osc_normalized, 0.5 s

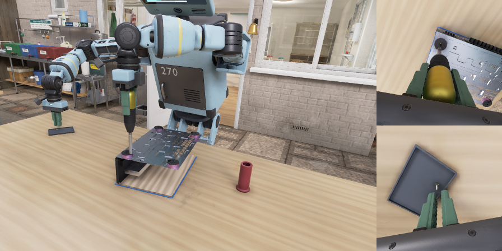R 417 -517 33, 0 0 -100, 23 -97 0, 9. L 599 106 266, 1 0 -100, -96 -28 -1, 36. Base. Camera 1147 571 480, -84 -41 -35, -45 89 5

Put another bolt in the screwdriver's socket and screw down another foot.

[0.000, 0.000, 0.000, 0.000, 0.000, 0.000, 0.82, -0.002, -0.001, -0.020, 0.000, 0.000, 0.000, 0.99, 0.000, 0.000, 0.000]
